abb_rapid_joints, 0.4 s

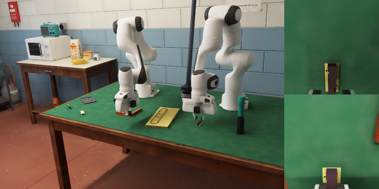R joints 9 28 14 124 -14 30 -56, 578 -137 72, 0 0 -100, -100 2 0, 12. L joints 11 14 3 160 -8 6 27, 410 261 41, 0 0 -100, -8 100 0, 27. Camera 1935 900 729, -79 -54 -30, -54 84 -7
T_ROB_R: MoveAbsJ [8.7,28.3,13.8,123.5,-13.8,29.7,-56.1], vmax, fine, tool0;
T_ROB_R: g_MoveTo 12.4;
T_ROB_L: MoveAbsJ [11.3,13.7,2.5,160.5,-8.3,5.7,26.5], vmax, fine, tool0;
T_ROB_L: g_MoveTo 27.0;

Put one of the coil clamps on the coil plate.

T_ROB_R: MoveAbsJ [14.8,29.9,17.1,121.0,-16.5,31.1,-55.3], vmax, fine, tool0;
T_ROB_R: g_MoveTo 0.0;
